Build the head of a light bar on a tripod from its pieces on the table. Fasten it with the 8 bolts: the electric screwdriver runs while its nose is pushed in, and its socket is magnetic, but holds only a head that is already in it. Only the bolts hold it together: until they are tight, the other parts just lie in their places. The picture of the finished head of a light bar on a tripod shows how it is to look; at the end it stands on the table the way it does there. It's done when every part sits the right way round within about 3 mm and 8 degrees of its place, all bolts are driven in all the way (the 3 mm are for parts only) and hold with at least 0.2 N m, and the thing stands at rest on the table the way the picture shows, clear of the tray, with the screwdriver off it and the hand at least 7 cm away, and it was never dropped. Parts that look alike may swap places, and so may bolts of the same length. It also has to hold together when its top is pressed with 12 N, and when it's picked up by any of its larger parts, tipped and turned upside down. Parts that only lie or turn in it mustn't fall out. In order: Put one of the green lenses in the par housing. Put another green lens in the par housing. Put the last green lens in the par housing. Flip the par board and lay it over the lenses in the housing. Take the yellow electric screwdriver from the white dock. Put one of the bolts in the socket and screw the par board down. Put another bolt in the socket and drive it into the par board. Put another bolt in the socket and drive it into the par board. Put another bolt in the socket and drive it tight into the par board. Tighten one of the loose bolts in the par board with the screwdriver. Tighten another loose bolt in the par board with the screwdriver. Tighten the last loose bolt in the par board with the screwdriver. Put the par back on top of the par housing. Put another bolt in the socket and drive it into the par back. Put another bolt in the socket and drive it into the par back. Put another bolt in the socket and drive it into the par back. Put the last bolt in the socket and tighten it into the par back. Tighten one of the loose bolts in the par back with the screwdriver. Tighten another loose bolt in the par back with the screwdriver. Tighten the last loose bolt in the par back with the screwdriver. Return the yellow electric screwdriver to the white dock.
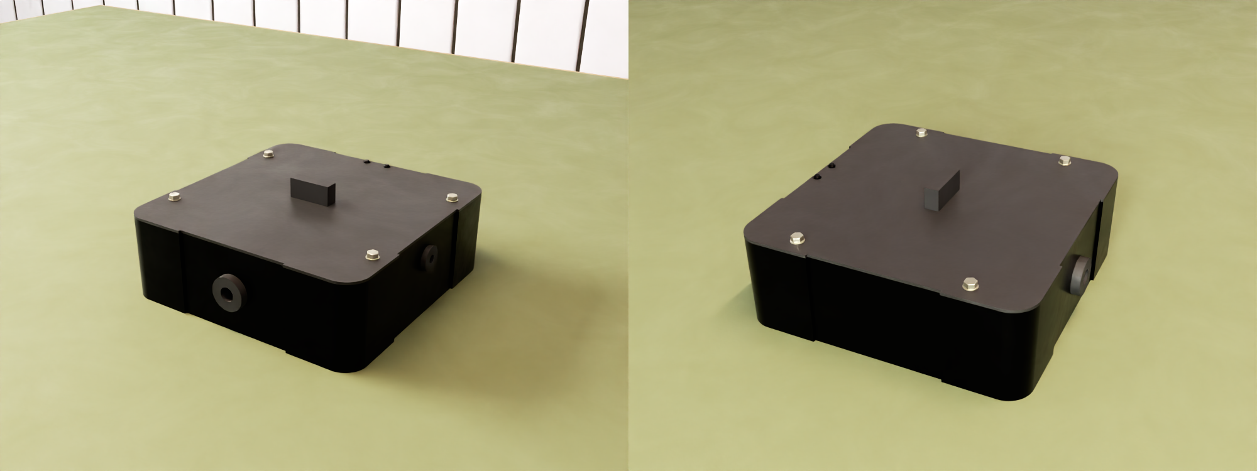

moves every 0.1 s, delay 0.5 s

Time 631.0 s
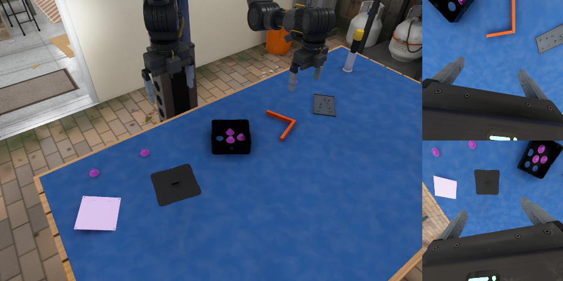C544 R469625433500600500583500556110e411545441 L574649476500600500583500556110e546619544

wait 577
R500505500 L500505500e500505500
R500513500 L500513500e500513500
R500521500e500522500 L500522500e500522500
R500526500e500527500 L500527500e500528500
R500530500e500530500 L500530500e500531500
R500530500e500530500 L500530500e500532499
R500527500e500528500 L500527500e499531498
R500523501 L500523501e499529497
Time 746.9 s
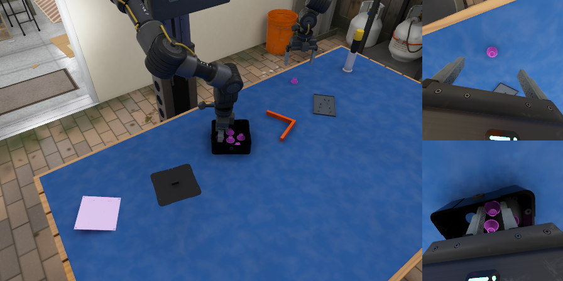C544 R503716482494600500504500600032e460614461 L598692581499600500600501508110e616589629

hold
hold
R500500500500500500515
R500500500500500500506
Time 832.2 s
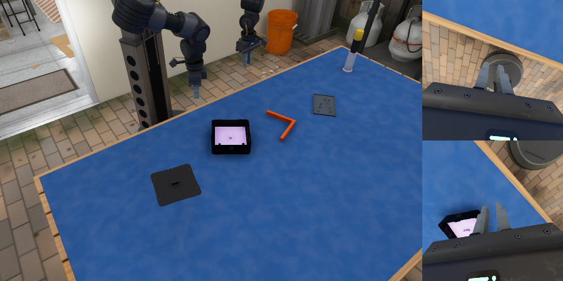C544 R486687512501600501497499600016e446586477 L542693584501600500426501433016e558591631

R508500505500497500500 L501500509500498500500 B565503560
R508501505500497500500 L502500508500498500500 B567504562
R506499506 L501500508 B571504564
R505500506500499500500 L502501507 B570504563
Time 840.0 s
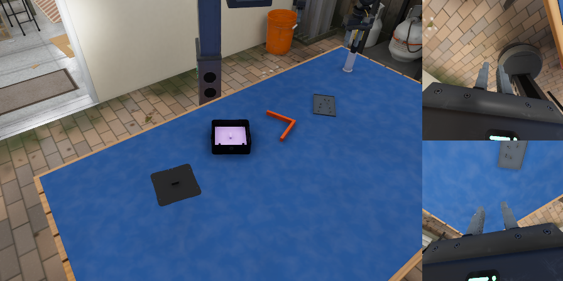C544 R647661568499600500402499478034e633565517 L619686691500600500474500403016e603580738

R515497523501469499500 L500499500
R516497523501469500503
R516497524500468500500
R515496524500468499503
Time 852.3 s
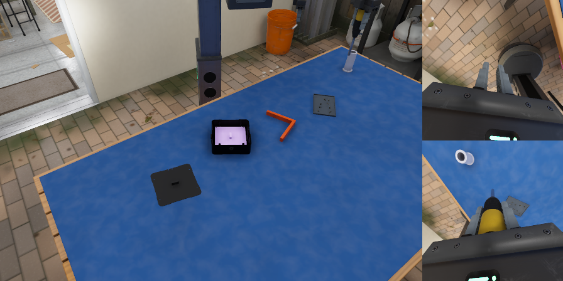C544 R651645575500600500541500409036e632551523 L619686691500600500474500403016e604580737

hold
B499500498
R499499497 L502500498500501500500 B496500491
R497499491500502500500 L505500493500502500500 B490500481
R494499482501504500500 L508499486500503500500 B484500469
R491498477501505500500 L509498481500504500500 B479501459
R489497475500505500500 L510497478500505500500 B475501448
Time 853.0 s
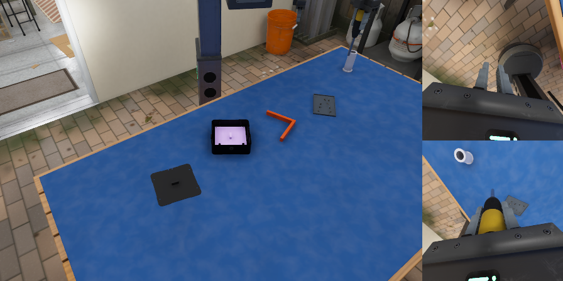C544 R651645574500600500541500409036e631551522 L619686691500600500474500403016e604580737

R489498476500505500500e490496481 L510498479500505500500 B470502440
R490499481500504500500 L508500483500505500500 B466502434
R489498485500504500500 L506500485500504499500 B462502428
R489497488 L503499487500503499500 B461503425
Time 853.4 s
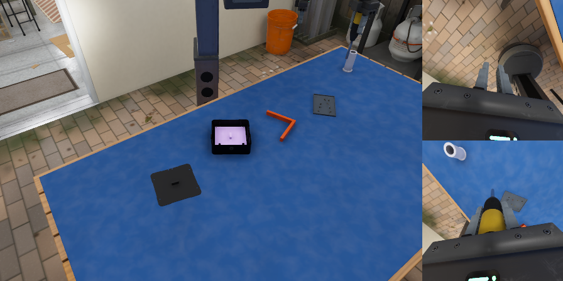C544 R640645558500600500529500404036e616551507 L623687678500600500463500407016e611580725

R490498490499502500500 L502499488500503500500 B459503419
R492498491500503500500 L501499490500502500500 B459503418
R495498496500502500500 L501500494 B458503419
R498498500 B460503421
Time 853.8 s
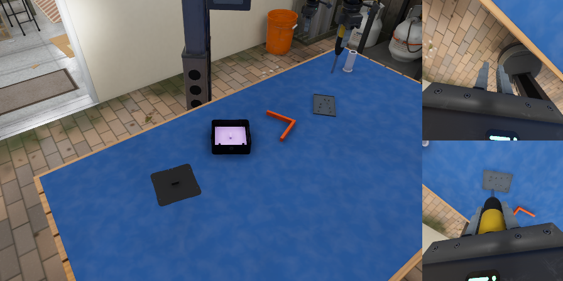C544 R610645529500600500504500400036e576550485 L623687649499600500440500420016e620581699

R502498504 L500500504 B461503425
R505498505499499500500 L501500507 B463503428
R508498506499498500500 L501500509499499500500 B465502434
R510499506500497500500 L502500511500498500500 B470502442
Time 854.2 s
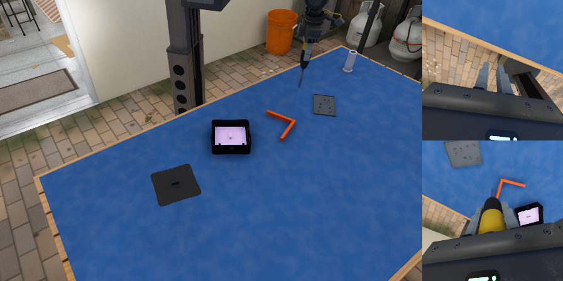C544 R567645507500600500477500403036e523551473 L612686619500600500421500439016e622581668

R514499508500497500500 L503500515500497500500 B474502450
R517499509500497500500 L505501517500496500500 B479501458
R520499509500496500500 L506501519500496500500 B484501470
R523499511500495500500 L507501522500495501500 B490501481
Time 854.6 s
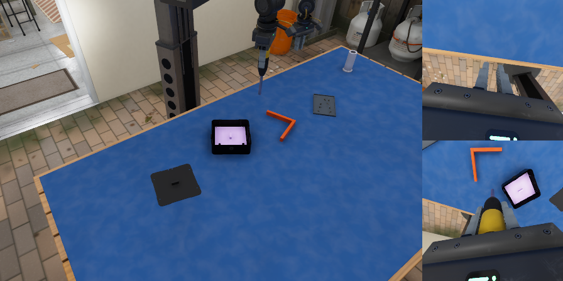C544 R534645502500600500459500409036e481551476 L599686603500600500411500455016e617581648

R524499511500495500500 L506501523500495501500 B496501490
R521499509500496500500 L506501519500496500500 B503501490
R510499503 L503501508 B512500478
R493500495500502500500 L499500491500501500500 B522500461
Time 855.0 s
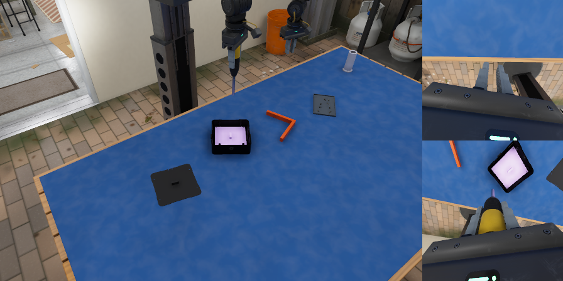C544 R514645503500600500451500413036e462551484 L588686598500600500407500463016e613581641

R477501487501505500500 L494500475501505500500e495497477 B530499446
R471502484501506500500 L492499468501506500500 B536498434
R472501488501506500500 L490499471500506500500 B539498427
R478500496500505500500 L491500481500505500500 B541497425
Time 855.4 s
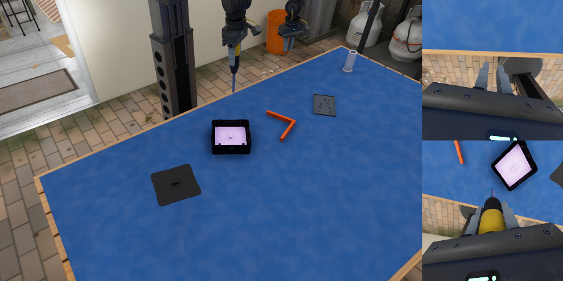C544 R518644506500600499454500411036e464551487 L589686604500600500408500461016e616581643

R489497501 L495500492 B540497427
L499499500 B537498433
R505498502500499500500 L503499507500499500500 B532498443
R514498501500497500500 L507499512500497500500 B525499455
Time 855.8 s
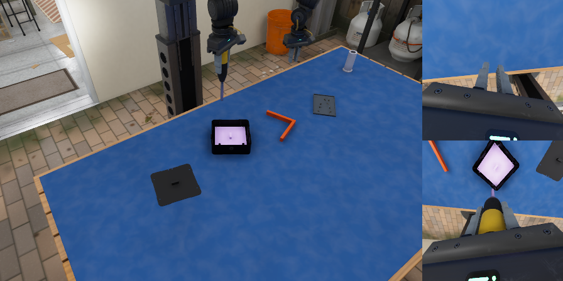C544 R494645483500600500432500426036e439551475 L588686559500600500401500485016e621581596

R521498501500496500500 L511499517499495500500 B516499470
R528497502499494500500e528497501 L516499524499494500500
R531496503499493500500 L519500528499494500500e517498522
R529495504499494500500 L517499526500494500500
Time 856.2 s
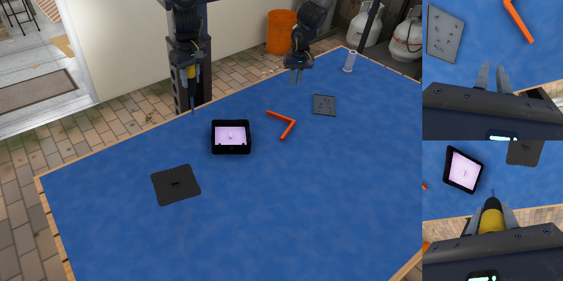C544 R475645470500600500420500440036e418551471 L581686526500600500400500505016e620581553

R521496502499496500500 L511498516500496500500
R508501499500498500500 L504501506
R501501496 L500500500500499500500
R498500498
